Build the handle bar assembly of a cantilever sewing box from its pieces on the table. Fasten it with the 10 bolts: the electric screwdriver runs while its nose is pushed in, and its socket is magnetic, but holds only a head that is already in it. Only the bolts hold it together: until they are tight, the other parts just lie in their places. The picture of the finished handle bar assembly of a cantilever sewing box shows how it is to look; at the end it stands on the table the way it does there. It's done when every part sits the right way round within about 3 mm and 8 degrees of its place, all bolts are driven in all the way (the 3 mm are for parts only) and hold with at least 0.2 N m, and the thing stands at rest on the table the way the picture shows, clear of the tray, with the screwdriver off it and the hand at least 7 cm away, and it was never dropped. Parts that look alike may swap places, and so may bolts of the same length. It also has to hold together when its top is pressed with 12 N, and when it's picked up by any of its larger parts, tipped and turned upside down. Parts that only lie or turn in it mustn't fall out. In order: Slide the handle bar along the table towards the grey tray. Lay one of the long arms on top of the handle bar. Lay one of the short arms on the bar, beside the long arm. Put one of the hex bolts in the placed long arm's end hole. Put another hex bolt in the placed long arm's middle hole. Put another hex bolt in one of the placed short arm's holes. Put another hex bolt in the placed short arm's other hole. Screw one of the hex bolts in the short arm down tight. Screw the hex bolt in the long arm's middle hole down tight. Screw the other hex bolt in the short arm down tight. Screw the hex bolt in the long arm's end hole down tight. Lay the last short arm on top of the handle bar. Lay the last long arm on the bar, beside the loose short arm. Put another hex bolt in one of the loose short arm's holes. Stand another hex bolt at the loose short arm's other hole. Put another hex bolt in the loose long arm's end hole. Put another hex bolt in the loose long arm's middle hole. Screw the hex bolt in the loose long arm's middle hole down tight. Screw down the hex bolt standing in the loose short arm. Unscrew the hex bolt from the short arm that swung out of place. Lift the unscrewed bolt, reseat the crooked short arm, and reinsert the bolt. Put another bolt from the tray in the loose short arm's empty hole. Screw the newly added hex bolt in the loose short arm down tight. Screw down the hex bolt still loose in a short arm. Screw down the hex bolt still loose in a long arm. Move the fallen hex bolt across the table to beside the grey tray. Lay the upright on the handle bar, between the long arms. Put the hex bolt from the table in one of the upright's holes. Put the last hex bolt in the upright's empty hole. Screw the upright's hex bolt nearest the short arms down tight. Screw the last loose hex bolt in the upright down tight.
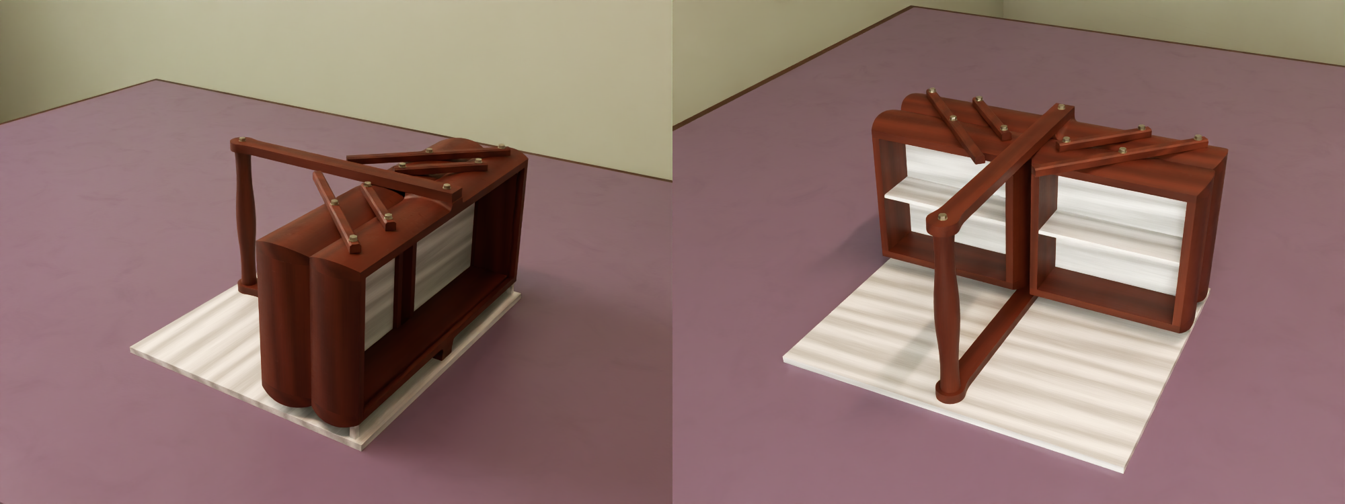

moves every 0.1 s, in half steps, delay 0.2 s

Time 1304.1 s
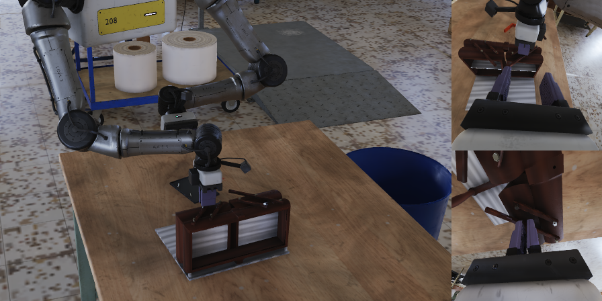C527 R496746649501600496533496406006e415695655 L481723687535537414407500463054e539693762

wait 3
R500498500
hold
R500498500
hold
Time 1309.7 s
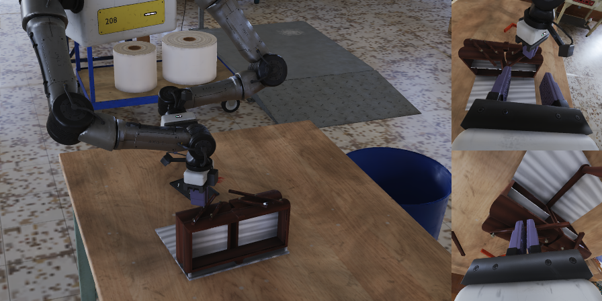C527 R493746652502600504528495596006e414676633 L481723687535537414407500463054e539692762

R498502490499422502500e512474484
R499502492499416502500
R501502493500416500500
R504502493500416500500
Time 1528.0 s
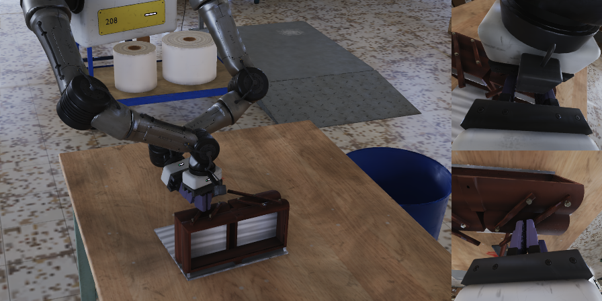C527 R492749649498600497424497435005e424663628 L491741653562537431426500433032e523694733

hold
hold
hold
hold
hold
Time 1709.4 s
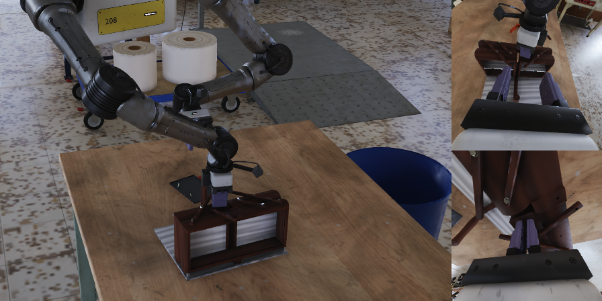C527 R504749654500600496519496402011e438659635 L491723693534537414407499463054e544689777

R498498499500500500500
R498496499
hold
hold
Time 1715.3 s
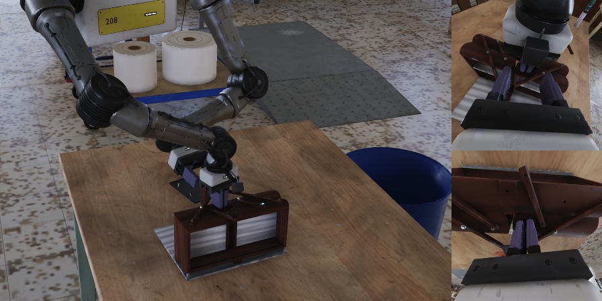C527 R503749655498600498424497435005e434664635 L496738665562537431426500433054e524701755

L516514482
L509512489
L505508494
L503506497500500500460
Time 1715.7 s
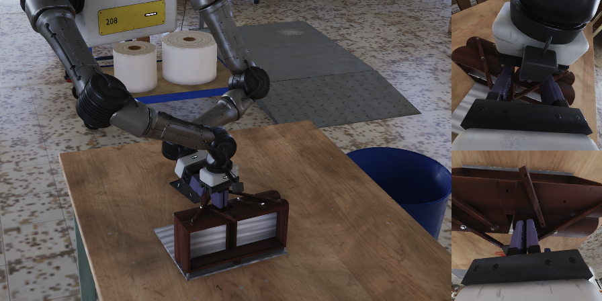C527 R503749655498600498424497435005e434665635 L500740660563537432426500433054e525700752

L503504500500500500460
L502504501500500500460
hold
L496502505500500500460
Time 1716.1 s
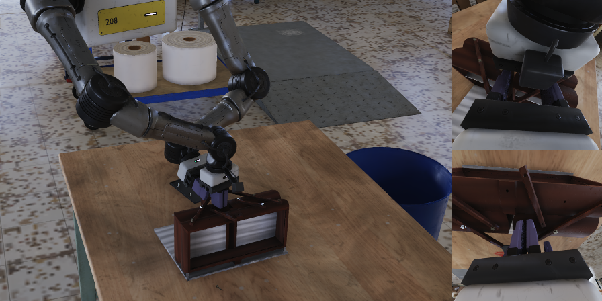C527 R503749655498600498424497435005e434665635 L502741659563537431426500433050e525700751

L498502506502500501462
hold
hold
hold
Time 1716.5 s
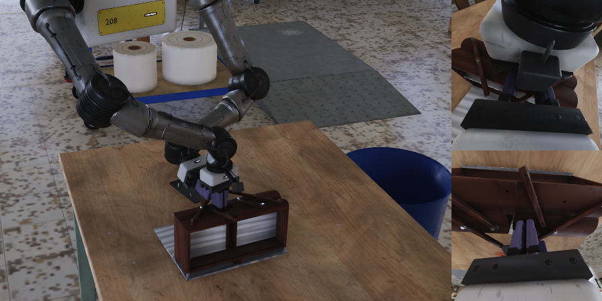C527 R503749655498600498424497435004e434665635 L501741658562537431426500433032e525700751

hold
hold
hold
hold
hold
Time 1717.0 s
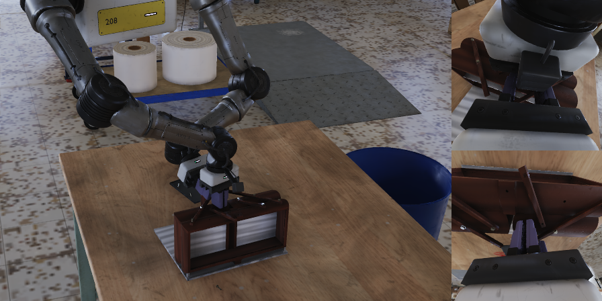C527 R503749655498600498424497435004e434665635 L501741658562537431426500433032e525700751

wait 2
R483544507502504501500 L501502508500504500500
R483544507502518501500 L502500510500518500500
R485546508502532501500 L504500511500532500500
R485546508502536501500 L504500511500536500500
R484546510502538501500e495524514 L504502511500538500500
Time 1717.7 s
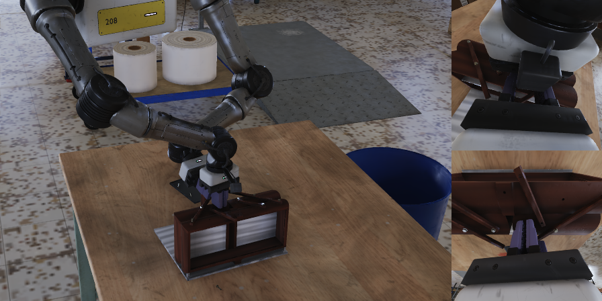C527 R503749655497600498416497446004e434665635 L502741659553537424418500443032e530698753

R484546510502538501500 L505502510500538500500
R484544510502538501500 L506502511500538500500
R485544508503538500500 L508502509500538500500
R485544508503538500500 L508502509500536500500
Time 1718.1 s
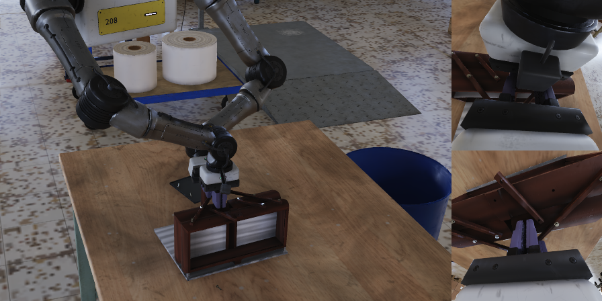C527 R503749655496600499403496474004e433666635 L503741659526537411404500472032e540691757

R485544508503536500500 L508502509500536500500
R485544508503538500500 L508502509500536500500
R485544508503538500500 L508500509500538500500e533466505
R486544509503538500500 L508500507500538500500
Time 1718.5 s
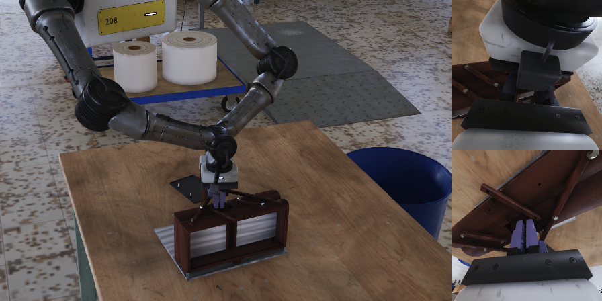C527 R503749656496600500400496498004e432668636 L504741659504537407400500496032e548685758

R486544509503538500500 L508500507500536500500
R486544509501534498500 L508500507500534500500
R486544509501528498500 L508500507500528500500
R488544508501524498500 L506498505499522502500e501504514
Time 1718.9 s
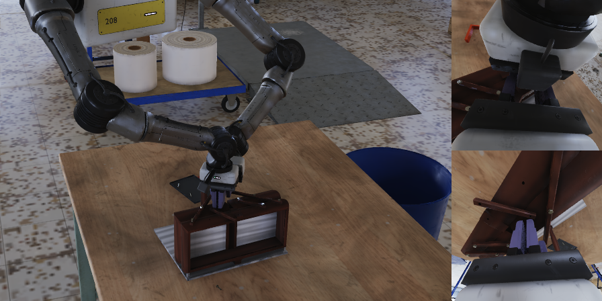C527 R503749656497600501404496528005e431670637 L505741659476537410403500525032e552680760

R488544508503522500500 L506498505500520500500
R488544508503524500500 L505500504500520500500
R488544508501528498500e495520514 L506500502500524500500
R488544508500532500500 L506498502500530500500
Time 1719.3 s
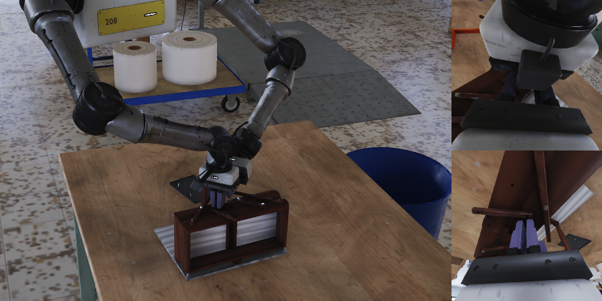C527 R503749656497600502410497543005e430671637 L506741659462537415409500541032e554678759

R489544506502536501500 L506498502502534501500
R489544506502532501500 L507498501502532501500
R488544505499520502500 L506498502500518500500
hold
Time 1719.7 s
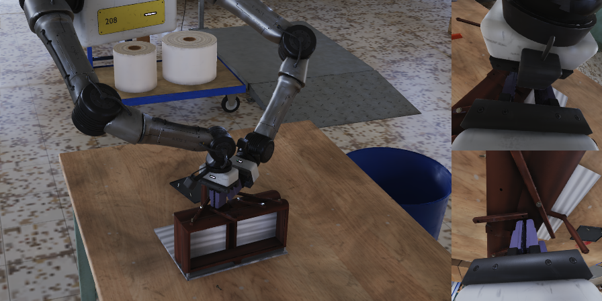C527 R503749657498600504421496561004e430672638 L507741659444537426420499560032e559662739

L505498504500500500500
hold
hold
L505498504500498500522
hold
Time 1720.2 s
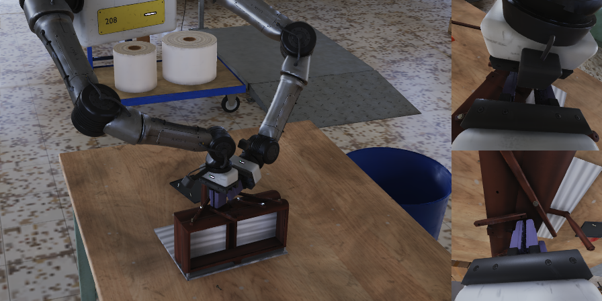C527 R503749657498600504423496563004e429672638 L507741659442537427421500562032e559661737

hold
hold
hold
hold
hold
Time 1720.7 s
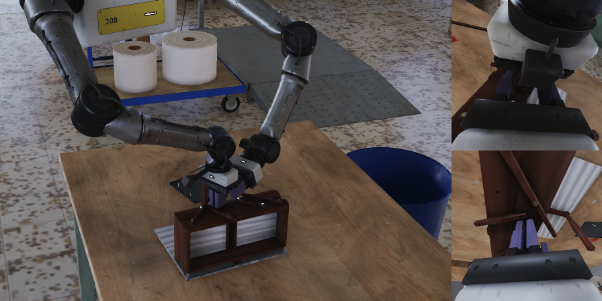C527 R503749657499600503423497564005e429672638 L508741659443537427421500561054e559660737

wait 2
R490540505 L502498510
R492534506 L507494517
R493528505 L517488526
R496522505 L525484532
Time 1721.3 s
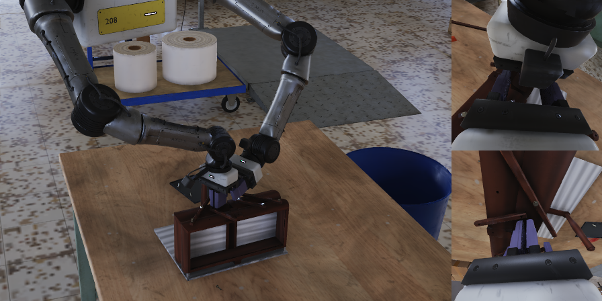C527 R503749657498600503423497563005e429672638 L508740660443537426421500561054e560660739

R498516506 L528480538
R500510506499500502515 L529478539
R502506504499500502507 L526478537
R505500504 L523482531
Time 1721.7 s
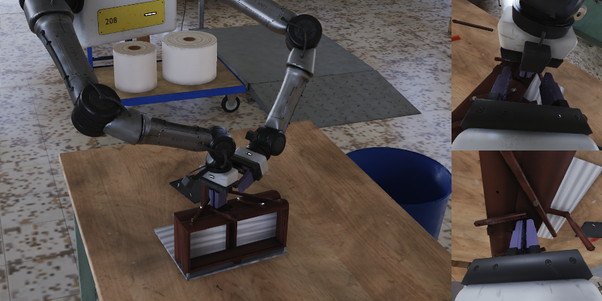C527 R503749657498600503423497564005e430672638 L514736666443537426421500561054e565654745

R506496505 L517488523
R505494504500500500500 L514494515
L508498507
hold
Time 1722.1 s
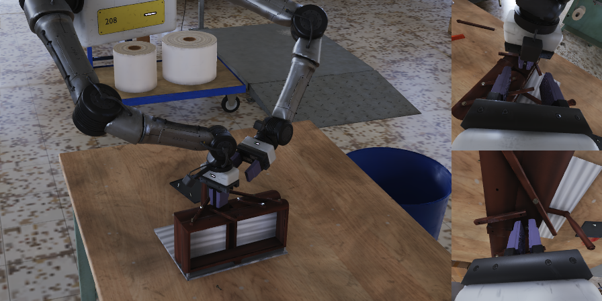C527 R504748658498600503423496563012e430672638 L519732673443537426421500561054e568650750

hold
hold
hold
hold
hold
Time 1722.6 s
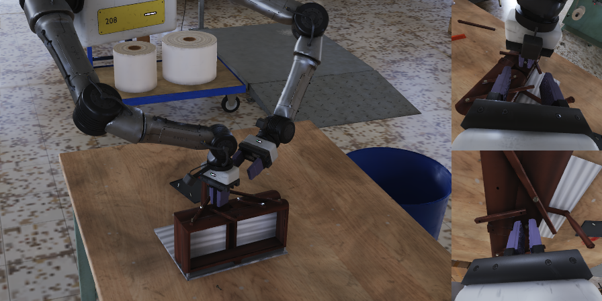C527 R504748657498600503423496564012e430672638 L519732673443537427421500561054e568650750

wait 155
R500502500
R498504499
R498506499
R498504499
hold
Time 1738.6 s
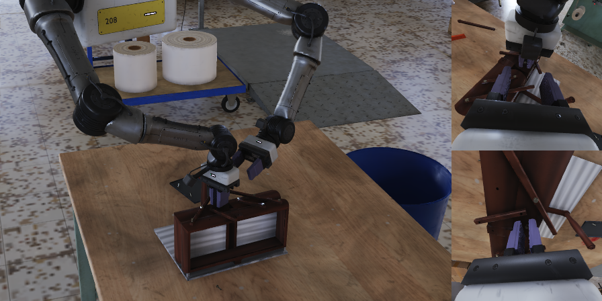C527 R504749657498600503423496564012e430672638 L519732673443537427421500561054e568650750

R498500499500500500488
hold
R500500500
hold
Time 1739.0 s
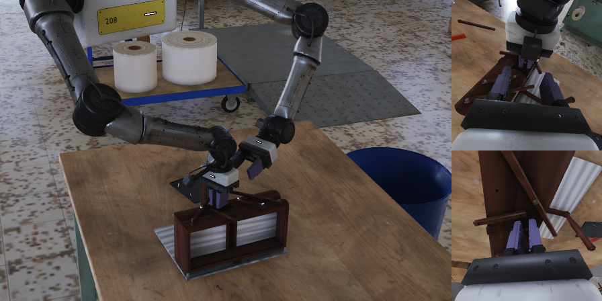C527 R504749657498600503423496564012e430672638 L519732673443537427421500561054e568650750

hold
hold
R500500500
hold
